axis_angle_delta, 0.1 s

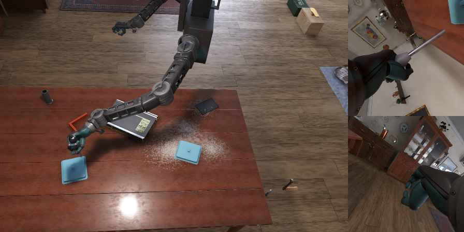R 622 -260 113, 43 0 -90, 90 1 43, 2, tips 17 34 106, 18 60 108, 7 43 74, -10 40 66. L 505 908 279, -18 98 -6, -98 -18 6, 0, tips 36 -63 103, 20 -36 70, 6 -33 70, -9 -31 65. Base. Camera 42 1441 1419, 1 -60 -80, -99 -13 8

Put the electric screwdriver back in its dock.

right position: -0.1 0.0 0.0; rotation: -0.54 0.74 -0.40 0.1; gripper: 0.3; thumb: 0.0 0.0 0.1; index: 0.0 0.0 0.0; middle: 0.0 0.1 -0.1; ring: 0.0 0.0 0.0
left position: -0.1 0.0 0.0; rotation: -0.83 -0.28 -0.49 0.3; thumb: -0.1 -0.1 -0.1; index: 0.1 -0.9 -1.4; middle: 0.0 -1.4 -0.9; ring: -0.1 -1.2 -1.4
base: -0.4 2.0 -7.2
